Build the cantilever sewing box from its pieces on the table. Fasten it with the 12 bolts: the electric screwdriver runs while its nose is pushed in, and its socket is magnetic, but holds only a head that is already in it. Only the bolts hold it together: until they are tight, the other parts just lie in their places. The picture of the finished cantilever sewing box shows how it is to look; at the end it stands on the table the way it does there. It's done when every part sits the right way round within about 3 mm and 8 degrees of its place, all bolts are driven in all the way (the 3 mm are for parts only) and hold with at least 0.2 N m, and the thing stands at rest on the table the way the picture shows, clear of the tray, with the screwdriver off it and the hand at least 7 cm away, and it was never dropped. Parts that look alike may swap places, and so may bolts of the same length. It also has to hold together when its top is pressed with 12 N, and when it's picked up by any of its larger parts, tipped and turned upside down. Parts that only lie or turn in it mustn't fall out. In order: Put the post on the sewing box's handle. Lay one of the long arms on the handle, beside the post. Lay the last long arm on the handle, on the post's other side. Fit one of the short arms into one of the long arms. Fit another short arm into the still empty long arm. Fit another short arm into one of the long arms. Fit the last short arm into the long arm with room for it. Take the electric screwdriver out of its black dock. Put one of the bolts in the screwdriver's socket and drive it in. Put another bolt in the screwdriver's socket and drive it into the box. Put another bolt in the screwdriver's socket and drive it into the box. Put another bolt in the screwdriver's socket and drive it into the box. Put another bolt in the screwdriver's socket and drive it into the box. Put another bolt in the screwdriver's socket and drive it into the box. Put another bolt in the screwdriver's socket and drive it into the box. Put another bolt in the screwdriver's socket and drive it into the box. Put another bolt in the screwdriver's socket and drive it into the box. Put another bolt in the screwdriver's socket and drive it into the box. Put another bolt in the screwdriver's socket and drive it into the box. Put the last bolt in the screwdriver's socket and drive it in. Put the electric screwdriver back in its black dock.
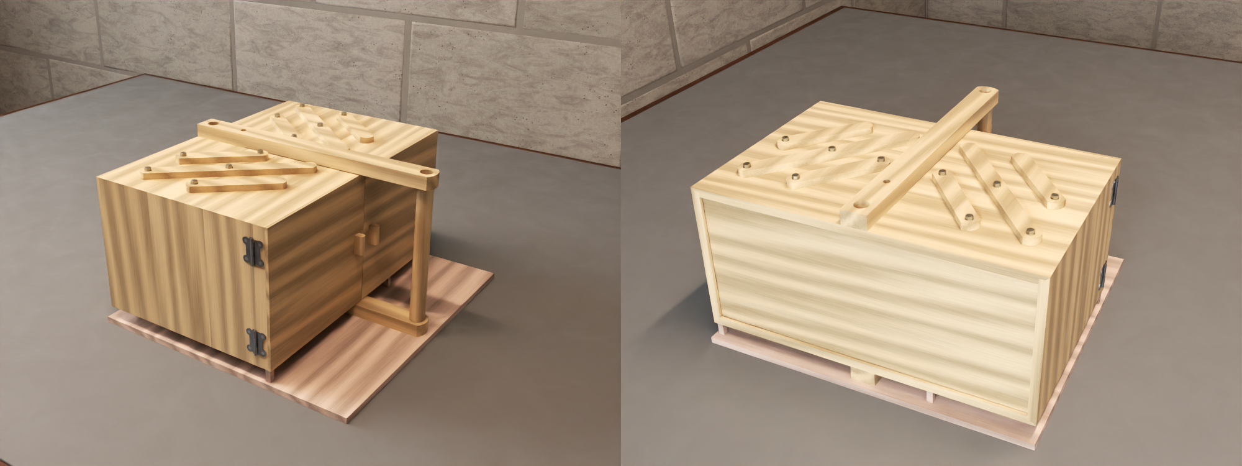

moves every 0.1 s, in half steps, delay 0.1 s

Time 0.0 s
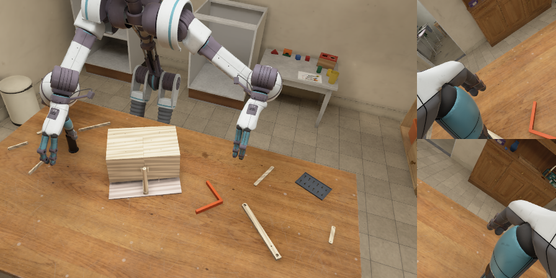C541 R385713469500600500471500404119t521487652i530630654m506630655e343728569 L551699477500600500529500596119t521513652i530370654m506370654e582710591

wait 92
B499502500
B495507500
B491513500
B487519500
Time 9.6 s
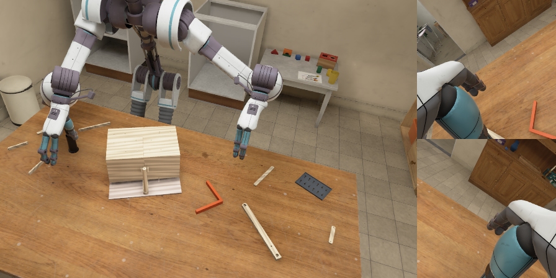C541 R386713469500600500471500404119t521487652i530630654m506630655e344728570 L552699478500600500529500596119t521513652i530370654m506370654e583710591

B484524500
B481528500
B478532500
B476535500
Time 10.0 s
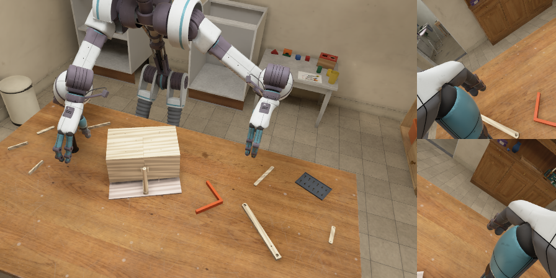C541 R399713473500600500471500404119t521487652i530630654m506630655e354728573 L564699481500600500529500596119t521513652i530370654m506370654e594710594

B475537500
B474538501
B474538501
B475537500
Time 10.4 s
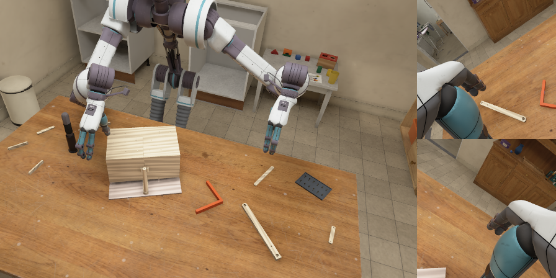C541 R417713478500600500471500404119t521487652i530630654m506630655e372728578 L583699487500600500529500596119t521513652i530370654m506370654e611710600

B477535500
B479532500
B481528500
B484524500
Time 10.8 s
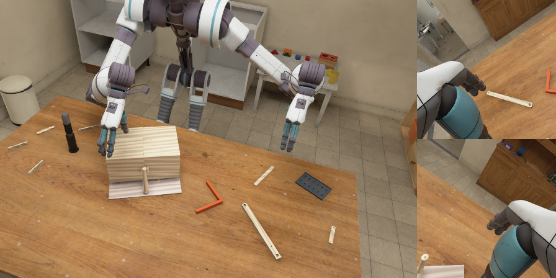C541 R433713483500600500471500404119t521487652i530630654m506630655e389728583 L599699492500600500529500596119t521513652i530370654m506370654e628710605

B487519500
B491513500
B495507500
hold
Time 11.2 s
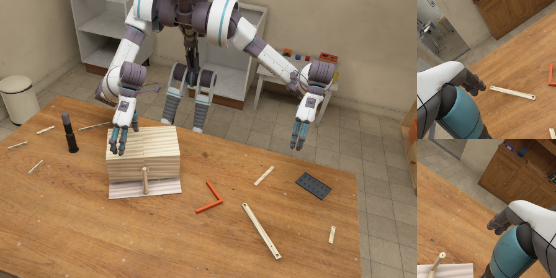C541 R442713486500600500471500404119t521487652i530630654m506630655e398728586 L608699495500600500529500596119t521513652i530370654m506370654e637710608

hold
hold
hold
hold
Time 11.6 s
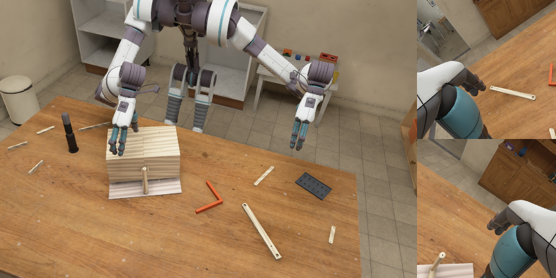C541 R441713486500600500471500404119t521487652i530630654m506630655e399728587 L607699494500600500529500596119t521513652i530370654m506370654e638710608

hold
hold
hold
hold
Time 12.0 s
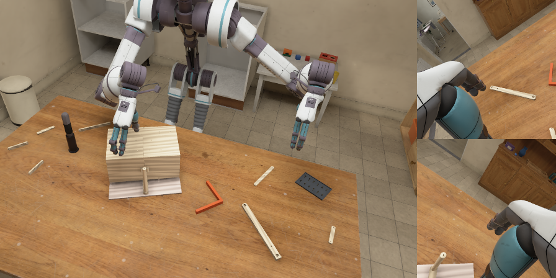C541 R442713486500600500471500404119t521487652i530630654m506630655e399728587 L607699495500600500529500596119t521513652i530370654m506370654e638710608

hold
E499500
E486500
E460500
E431500
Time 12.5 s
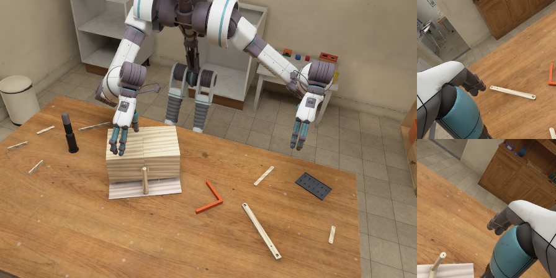C541 R442713486500600500471500404119t521487652i530630654m506630655e399728587 L607699495500600500529500596119t521513652i530370654m506370654e638710608

E416500
E424500
E450500
hold
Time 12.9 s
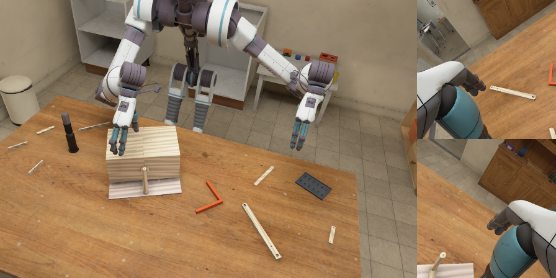C541 R442713486500600500471500404119t521487652i530630654m506630655e399728587 L607699495500600500529500596119t521513652i530370654m506370654e638710608

hold
hold
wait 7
R500504500 L500502500
Re500496508 L500504500
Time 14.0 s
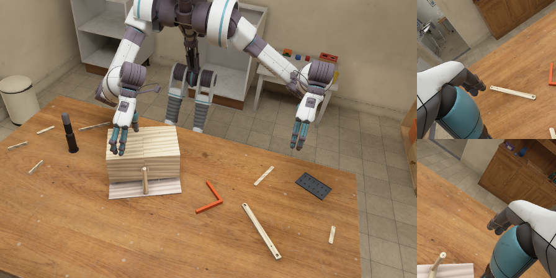C541 R442713486500600500471500404119t521487652i530630654m506630655e399728587 L607699495500600500529500596119t521513652i530370654m506370654e638710608

R500506500e501486516 L500504500
Re499476523 L500502500e493486511
Re499472530 Le490484514
Re502468533 Le488482516
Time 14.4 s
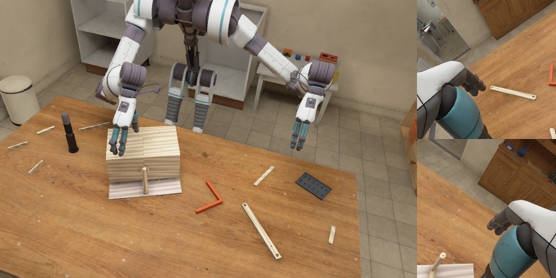C541 R442713486500600500471500404119t521487652i530630654m506630655e399726589 L607699495500600500529500596119t521513652i530370654m506370654e637708610

Re502464533 Le488480516
R501504502e502464533 L500502500e490480514
R501502502e502466529 L501502502
R500498500e503470522 L500498500
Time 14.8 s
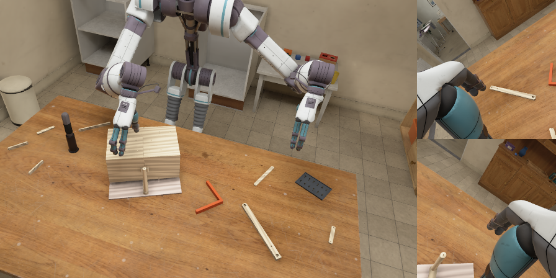C541 R442713486500600500471500404119t521487652i530630654m506630655e399719595 L607699495500600500529500596119t521513652i530370654m506370654e635704613

R500498500 L500496500
L500500500
R500502500
hold
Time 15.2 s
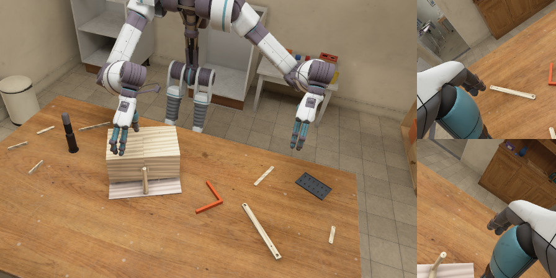C541 R442713486500600501471501404119t521487652i530630654m506630655e400715598 L607699495500600500529500596119t521513652i530370654m506370654e634702614

hold
hold
hold
hold
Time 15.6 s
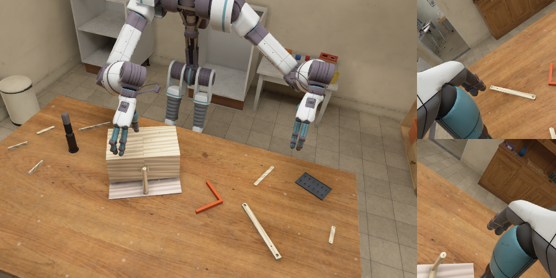C541 R442713486500600500471500404119t521487652i530630654m506630655e399715598 L607699495500600500529500596119t521513652i530370654m506370654e634702614

hold
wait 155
L500502494500502500500t500497501i500503501m500504500
L504506484500506500500t500493501i500507501m500507500
L507512467500514500500t500490501i500510501m500510500
